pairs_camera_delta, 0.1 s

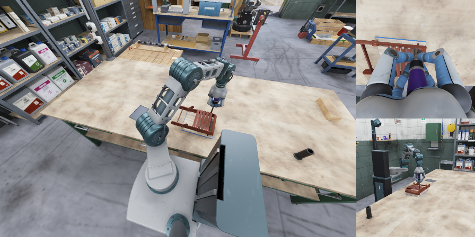R 250 -103 822, 2 58 82, 53 68 -50, 21, tips 0 -20 155, 19 0 156, 0 20 155, -19 0 154. Base. Head -75 54. Camera 773, 0 -59 -81

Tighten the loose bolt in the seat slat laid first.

position x=+0 y=+2 z=+3 rotation rx=+0.0 ry=-0.1 rz=+0.1 grip=-15 thumb thumb_x=+0 thumb_y=+22 thumb_z=-13 index index_x=-38 index_y=-1 index_z=-29 middle middle_x=+1 middle_y=-38 middle_z=-27 ring ring_x=+35 ring_y=-1 ring_z=-25 | base forward=+0 left=+0 turn_left=+0.0
